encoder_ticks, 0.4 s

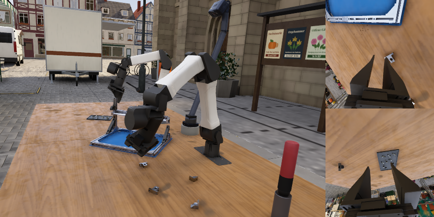R joints -23 -10 115 56 89 -3, 305 -402 115, 32 -11 -94, 33 94 0, 56. L joints -18 15 108 52 63 25, 381 304 57, 22 -40 -89, -60 66 -45, 28. Camera 655 1112 408, -39 -90 -21, -92 39 5
1787,1929,3359,2680,3055,2008,56,1848,2218,3276,2636,2767,2327,28

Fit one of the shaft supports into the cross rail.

1787,1929,3359,2680,3055,2008,56,1813,2251,3258,2677,2763,2437,28
